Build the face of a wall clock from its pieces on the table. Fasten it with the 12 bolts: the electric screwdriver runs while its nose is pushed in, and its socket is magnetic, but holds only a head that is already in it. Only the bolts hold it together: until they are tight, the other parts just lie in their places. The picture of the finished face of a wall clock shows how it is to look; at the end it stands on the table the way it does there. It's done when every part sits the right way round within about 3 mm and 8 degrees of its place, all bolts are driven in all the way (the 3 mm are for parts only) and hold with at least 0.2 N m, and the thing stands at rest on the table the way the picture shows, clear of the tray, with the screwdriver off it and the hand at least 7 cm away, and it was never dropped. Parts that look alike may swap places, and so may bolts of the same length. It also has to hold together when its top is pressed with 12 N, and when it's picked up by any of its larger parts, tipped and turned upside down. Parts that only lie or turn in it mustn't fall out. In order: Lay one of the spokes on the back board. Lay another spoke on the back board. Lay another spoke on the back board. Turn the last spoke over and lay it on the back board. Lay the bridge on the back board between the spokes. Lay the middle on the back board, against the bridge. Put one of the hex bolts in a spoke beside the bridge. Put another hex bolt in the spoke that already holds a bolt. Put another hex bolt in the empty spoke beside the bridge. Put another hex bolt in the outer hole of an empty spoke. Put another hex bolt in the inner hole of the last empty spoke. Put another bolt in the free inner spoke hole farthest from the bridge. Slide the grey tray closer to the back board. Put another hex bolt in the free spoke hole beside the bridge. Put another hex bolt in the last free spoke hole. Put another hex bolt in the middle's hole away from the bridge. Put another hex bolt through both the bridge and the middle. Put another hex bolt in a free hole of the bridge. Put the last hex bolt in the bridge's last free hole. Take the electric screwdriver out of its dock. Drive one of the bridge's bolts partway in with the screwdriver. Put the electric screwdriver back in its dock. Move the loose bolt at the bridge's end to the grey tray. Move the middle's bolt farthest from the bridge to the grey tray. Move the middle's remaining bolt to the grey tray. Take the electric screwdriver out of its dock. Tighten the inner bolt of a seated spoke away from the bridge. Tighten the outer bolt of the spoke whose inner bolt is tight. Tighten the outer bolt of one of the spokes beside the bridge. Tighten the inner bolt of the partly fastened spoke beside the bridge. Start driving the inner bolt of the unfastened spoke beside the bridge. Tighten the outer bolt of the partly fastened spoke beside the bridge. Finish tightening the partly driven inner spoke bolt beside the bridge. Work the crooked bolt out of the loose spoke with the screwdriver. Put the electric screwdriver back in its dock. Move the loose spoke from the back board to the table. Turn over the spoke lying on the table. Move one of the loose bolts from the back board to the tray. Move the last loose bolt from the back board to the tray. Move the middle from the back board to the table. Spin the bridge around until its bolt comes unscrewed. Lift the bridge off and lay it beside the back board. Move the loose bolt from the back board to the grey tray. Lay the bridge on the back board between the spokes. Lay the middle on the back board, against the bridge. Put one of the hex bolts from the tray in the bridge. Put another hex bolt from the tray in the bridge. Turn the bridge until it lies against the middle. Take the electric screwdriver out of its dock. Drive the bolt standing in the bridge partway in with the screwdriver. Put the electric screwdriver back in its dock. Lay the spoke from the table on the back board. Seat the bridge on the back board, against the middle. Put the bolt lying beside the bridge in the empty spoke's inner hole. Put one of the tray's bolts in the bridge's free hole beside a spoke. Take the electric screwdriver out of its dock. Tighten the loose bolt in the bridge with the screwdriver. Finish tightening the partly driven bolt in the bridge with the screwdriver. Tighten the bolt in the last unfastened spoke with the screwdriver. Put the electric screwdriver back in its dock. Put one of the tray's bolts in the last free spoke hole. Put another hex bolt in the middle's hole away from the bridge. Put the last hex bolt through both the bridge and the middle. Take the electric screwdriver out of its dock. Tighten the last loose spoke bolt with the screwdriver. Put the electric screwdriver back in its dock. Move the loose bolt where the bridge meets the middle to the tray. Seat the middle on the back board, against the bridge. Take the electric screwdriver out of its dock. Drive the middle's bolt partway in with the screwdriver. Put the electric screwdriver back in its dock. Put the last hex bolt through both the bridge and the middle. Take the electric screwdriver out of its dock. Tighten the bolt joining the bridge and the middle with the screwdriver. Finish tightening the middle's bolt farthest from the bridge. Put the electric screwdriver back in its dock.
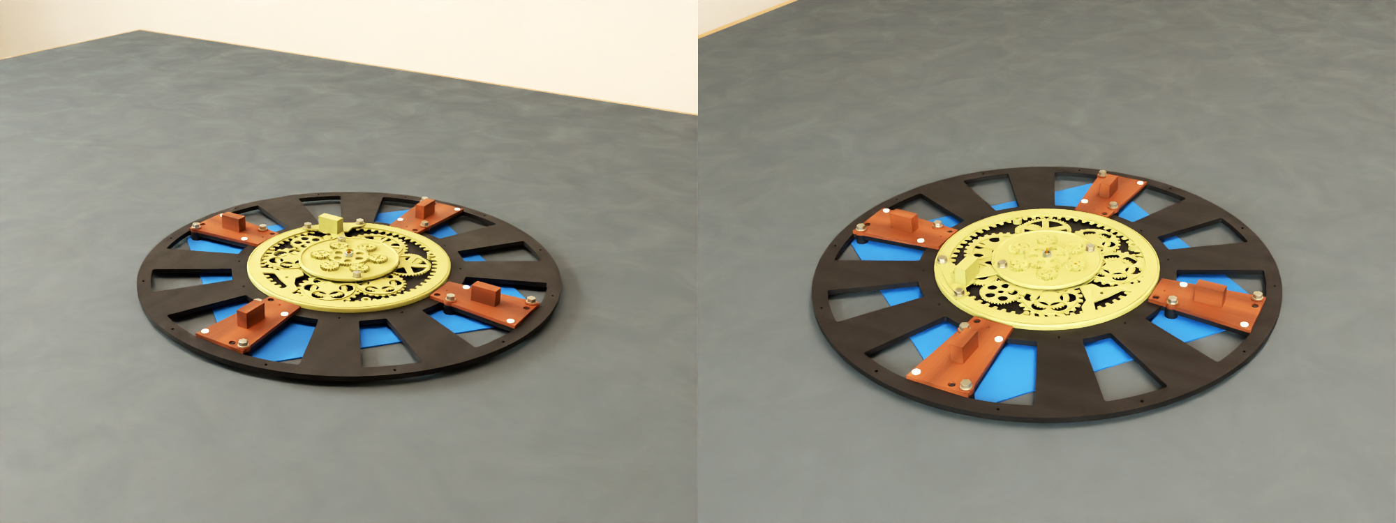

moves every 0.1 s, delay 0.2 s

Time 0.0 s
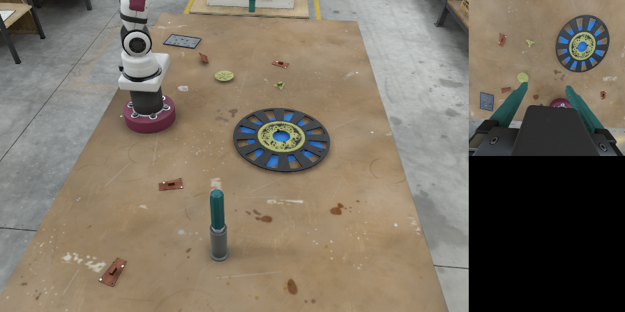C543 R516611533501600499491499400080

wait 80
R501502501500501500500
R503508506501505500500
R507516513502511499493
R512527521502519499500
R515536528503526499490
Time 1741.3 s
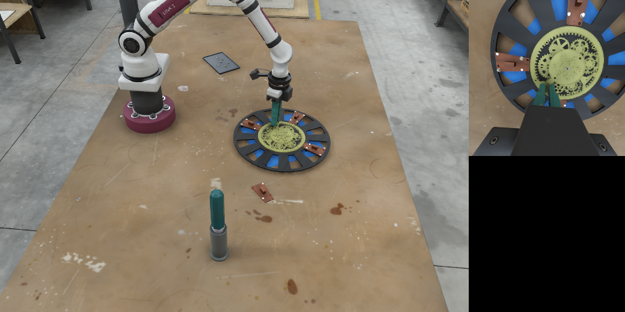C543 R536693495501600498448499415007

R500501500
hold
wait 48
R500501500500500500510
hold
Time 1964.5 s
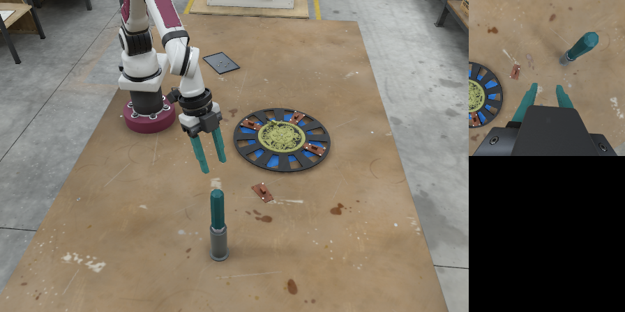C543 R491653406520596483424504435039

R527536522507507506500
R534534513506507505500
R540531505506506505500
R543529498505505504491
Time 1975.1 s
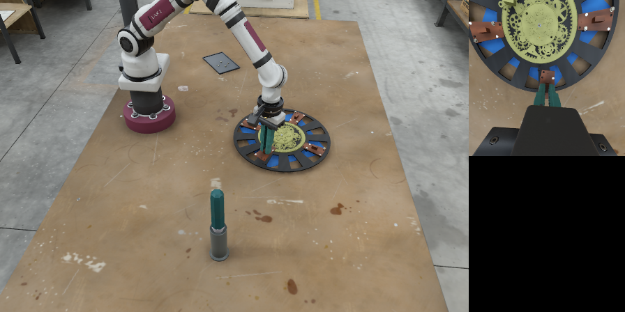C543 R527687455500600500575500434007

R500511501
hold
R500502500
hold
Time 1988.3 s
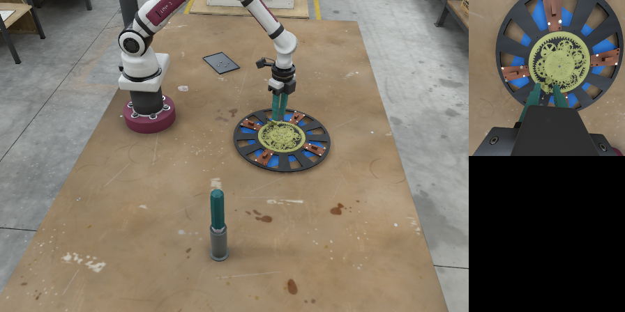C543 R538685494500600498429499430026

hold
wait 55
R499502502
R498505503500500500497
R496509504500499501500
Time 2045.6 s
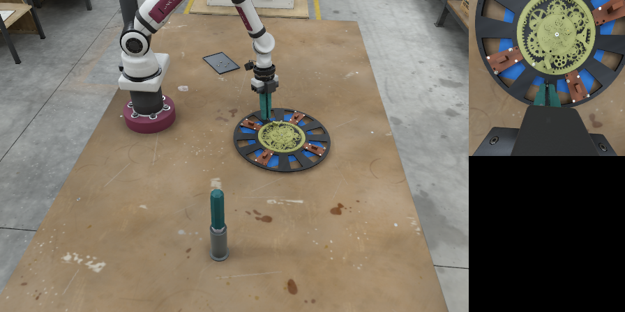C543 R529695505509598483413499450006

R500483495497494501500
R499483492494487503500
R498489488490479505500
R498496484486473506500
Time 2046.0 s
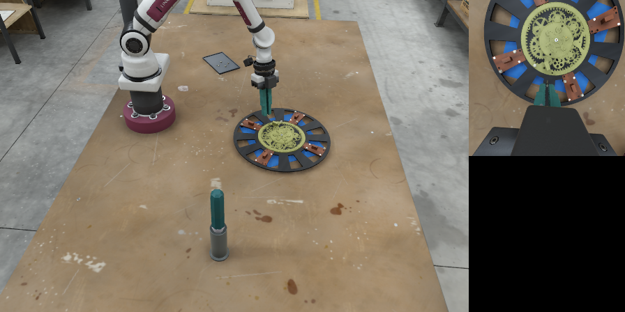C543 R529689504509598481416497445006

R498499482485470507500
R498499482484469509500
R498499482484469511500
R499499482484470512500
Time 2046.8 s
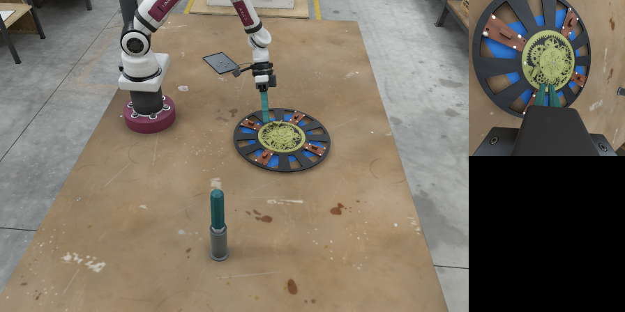C543 R528687490513587451489453413006

R498498482484474519500
R498497483483475520500
R498497483483475521500
R499497483483476522500
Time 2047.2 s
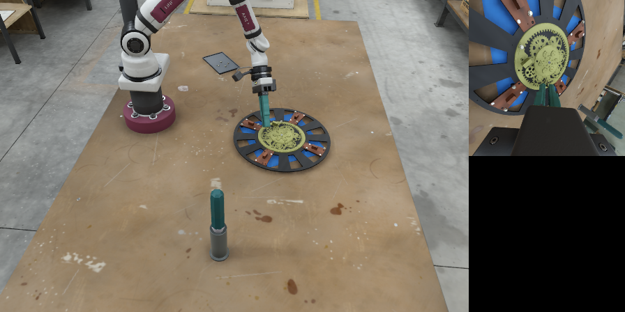C543 R528686483513577437535437431006

R499498482483478523500
R498498482483479523500
R497498482484480524500
R498498483484481526500
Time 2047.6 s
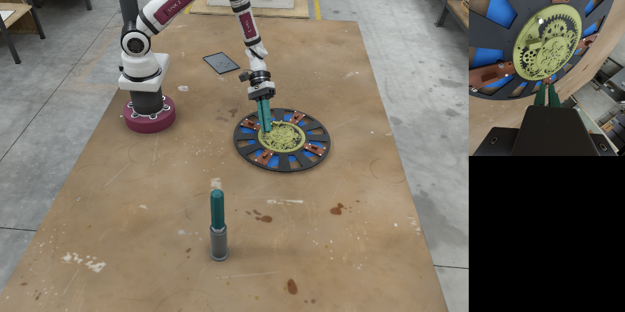C543 R528685476514564425574442465006

R498498483483483527500
R498498484483484527500
R498500485485486525500
R499503487487489522500
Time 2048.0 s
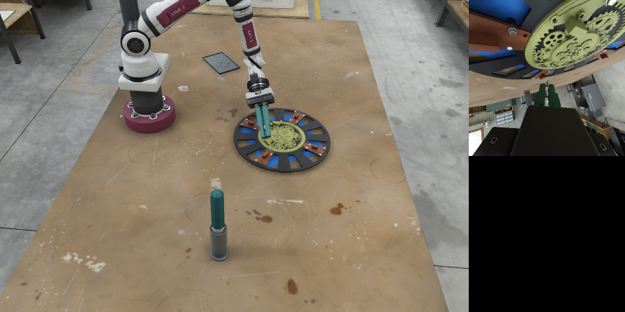C543 R528685469514550415596471499006

R499509492491492515500
R499512496495496508500
R500512499
R500508500
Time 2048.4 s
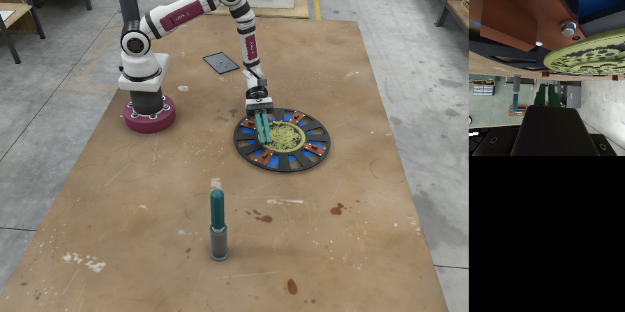C543 R527687464514539409599499515006

R500504501
hold
hold
hold
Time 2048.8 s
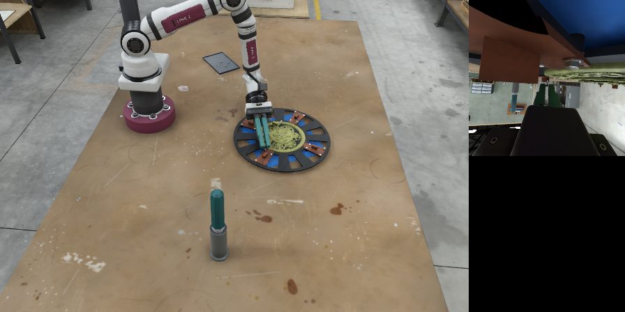C543 R527690464514539409599500516006

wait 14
R500502500500499500500
R500504500499498500500
R500504501498498500500
hold
hold
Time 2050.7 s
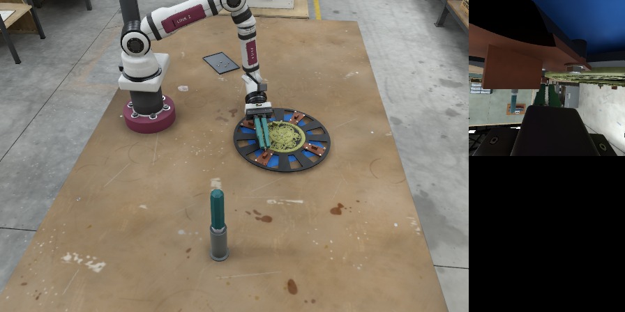C543 R527691464515538409599500517006

hold
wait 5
R500501500
R500503500
R500504500
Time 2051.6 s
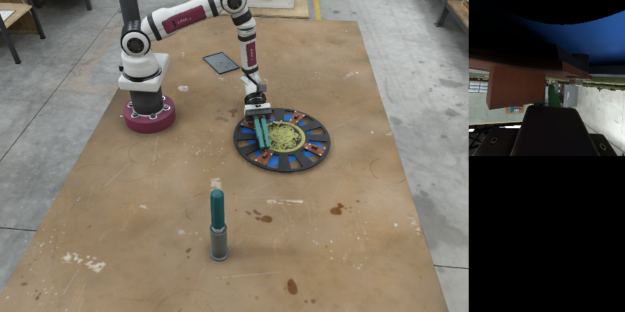C543 R527692465516537409598500518006

R500503500
R500503500
R500503500
R500502500
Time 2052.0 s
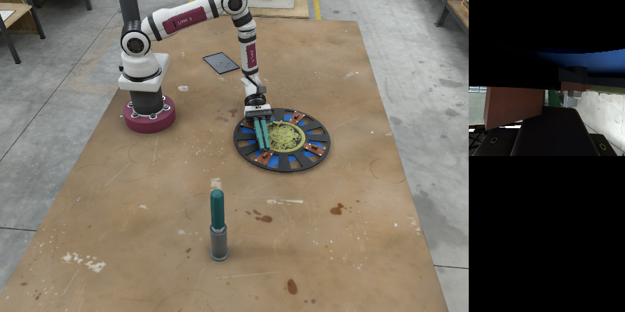C543 R527693465516537409598500518006

R500502500
hold
hold
hold
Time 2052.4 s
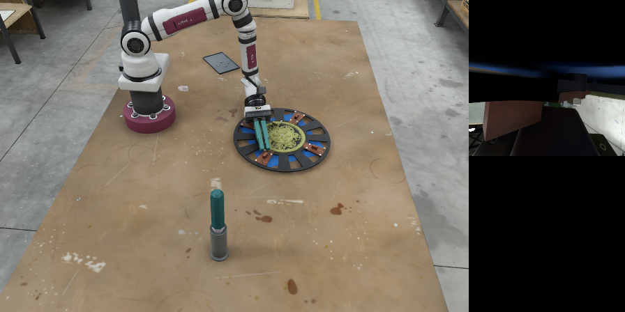C543 R527693465516537408598500518006

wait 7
R500502500501500501509
hold
R500501500
R500500500501500500509
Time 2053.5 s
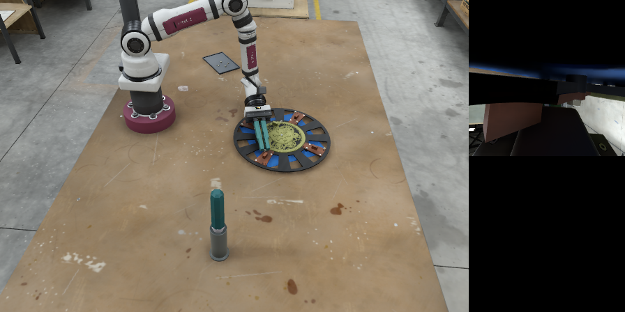C543 R527694465516537408598501518007

R500500500500500500514
R500500500500500500504
R500500500500500500497
hold
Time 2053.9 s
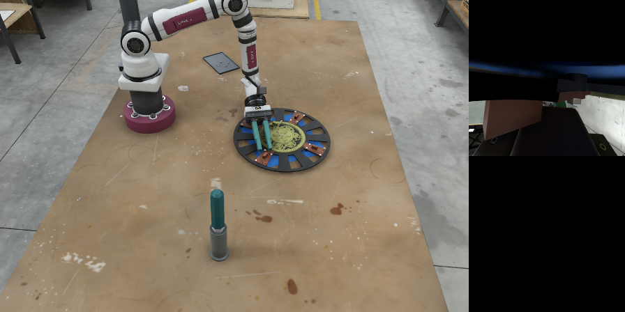C543 R527694465516537409598501518020

hold
hold
R500500500500500500497
R500498500
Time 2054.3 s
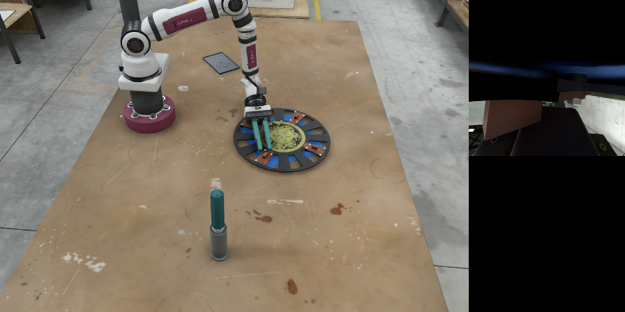C543 R527694465516537409598501518017

R500495500
R500492500500500500497
R500492500
R501494500
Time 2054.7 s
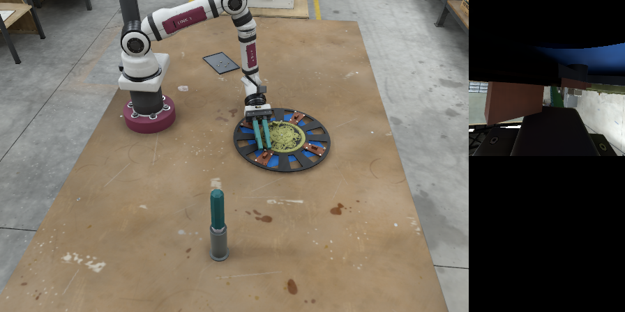C543 R527692465516537409598501518011

hold
hold
hold
R500500500500500500503
hold
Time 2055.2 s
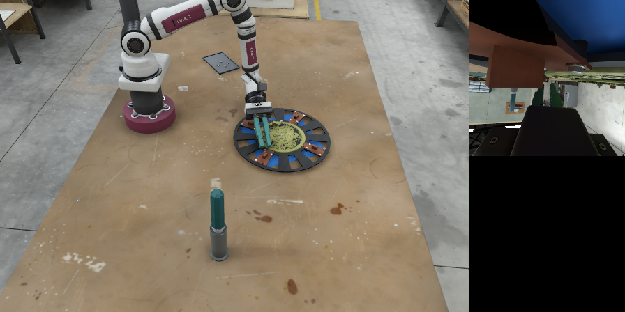C543 R527690465516537409598501518011

hold
R500500500500500500497
hold
hold
hold
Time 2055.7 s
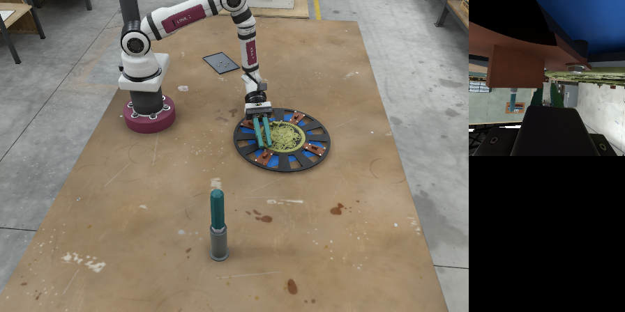C543 R527690465516537409598501517014

hold
hold
hold
R500500500500500500503
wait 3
R500500500500500500503
R500500500500500500503
R500500500500500500503
R500500500500500500497
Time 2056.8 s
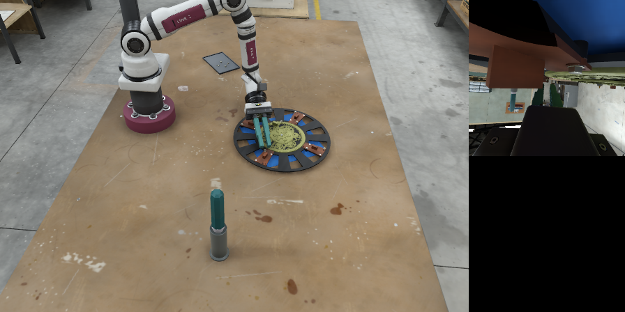C543 R527690465516537409598501517015

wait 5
R500500500500500500503
hold
hold
R500500500500500500497
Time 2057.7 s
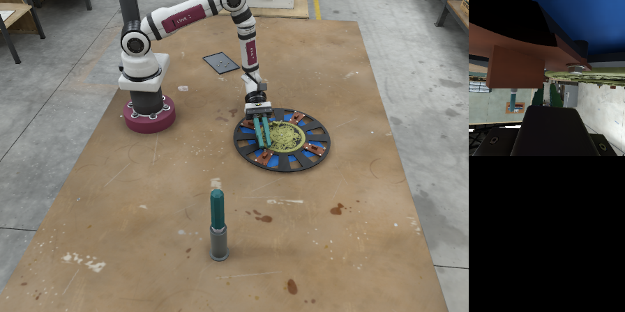C543 R527690465516537409598501517011

hold
hold
hold
hold
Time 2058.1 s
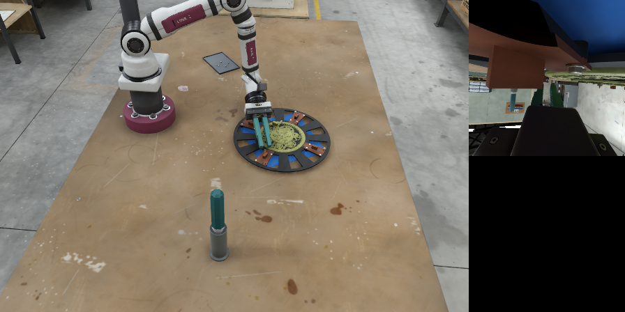C543 R527690465516537409598501517012

hold
hold
R500500500500500500503
hold
hold
R500500500500500500497
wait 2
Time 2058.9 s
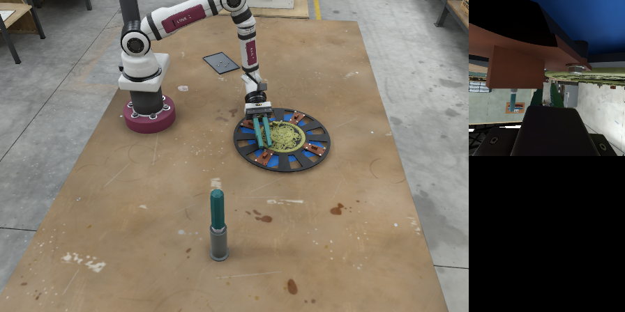C543 R527690465516537409598501517015

hold
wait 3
R500500500500500500503
hold
R500500500500500500497
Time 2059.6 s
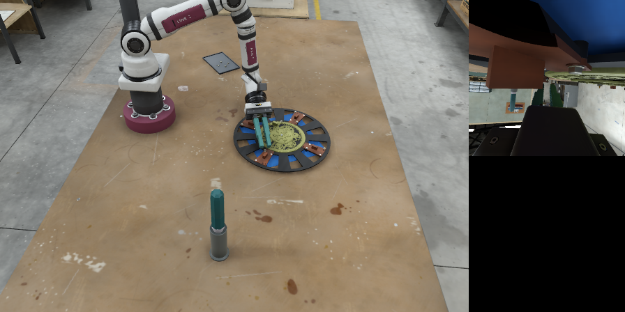C543 R527690465516537409598501517012

hold
hold
hold
hold
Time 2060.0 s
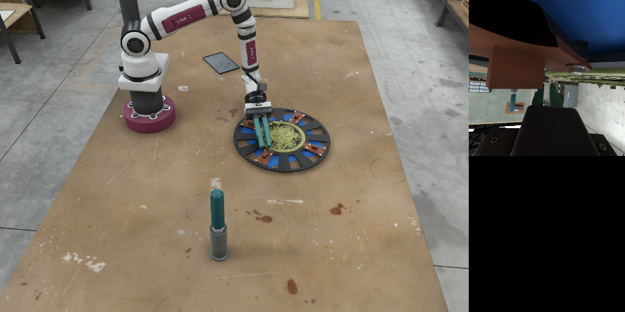C543 R527690465516537409598501517011

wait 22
R500498501
R499494504501500501500
R496492514503499503500
R492492527507498507500
R489495538510497510500
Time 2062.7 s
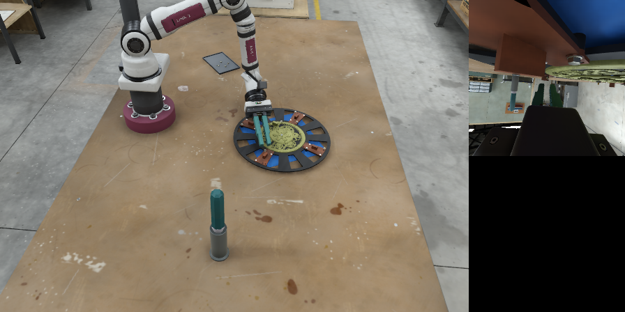C543 R527689466516539409598502518011

R485498546513497513500
R483501551514496514500
R483502552515495514500
R483502553515494514500
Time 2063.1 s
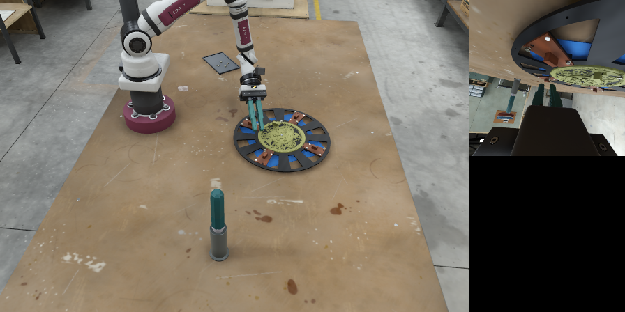C543 R522687480514551415597512523011

R483501555515494514500
R483500556515494514500
R483500556516494513500
R483500556517493512500
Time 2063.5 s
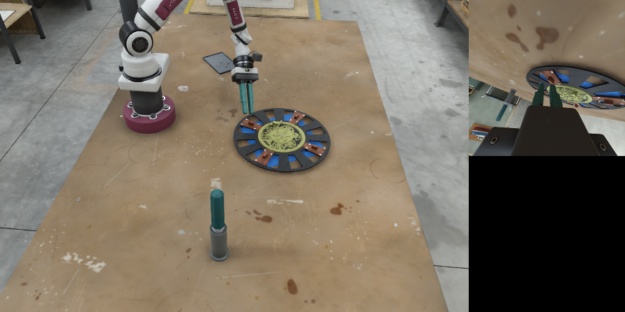C543 R515687502509569428590524535011

R482501557517492512500
R482501557517492512500
R482501557517491511500
R483501556517491510500
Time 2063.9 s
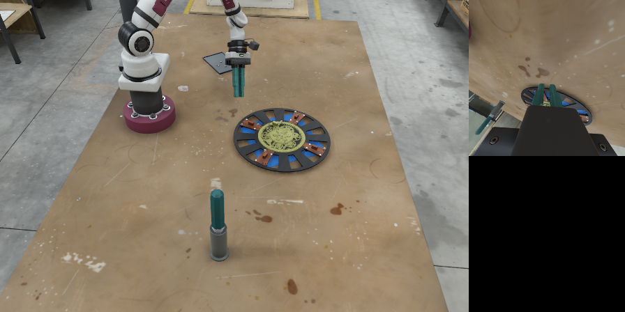C543 R506687528502585447579531552011

R484501556517491510500
R484501555517491510500
R484502555518490509500
R484501556518490508500
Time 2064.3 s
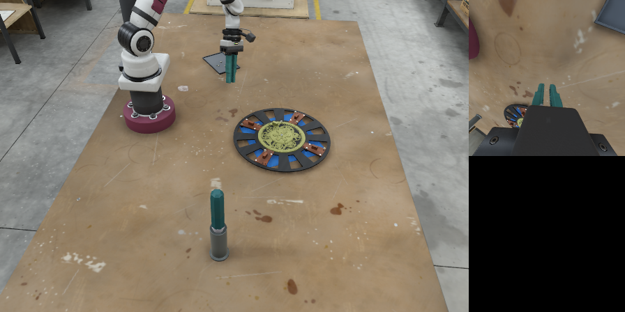C543 R498687551495594467567528569011

R484500557518490507500
R483500557518490506500
R482500557519490506500
R484502550517491505500
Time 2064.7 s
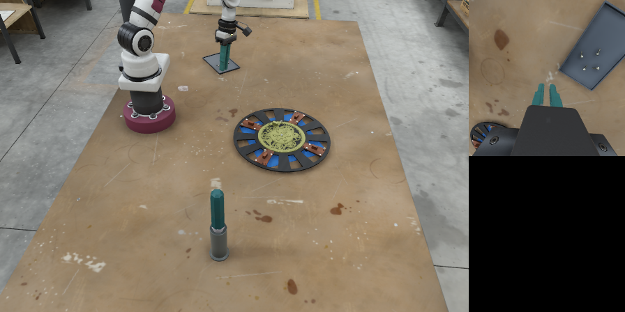C543 R491687574488599488553517583011

R488506541514493504500
R492509527510495502500
R496511513506498501500
R498508505
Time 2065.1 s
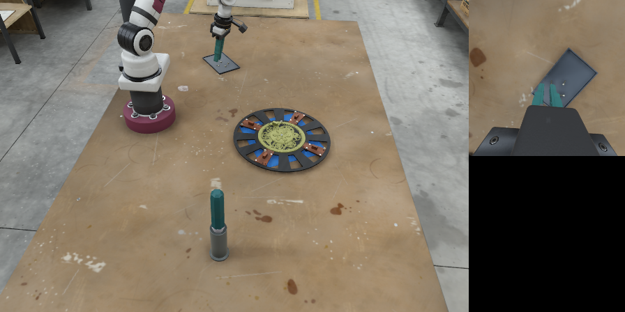C543 R485689593482598506542502591011

hold
hold
hold
hold
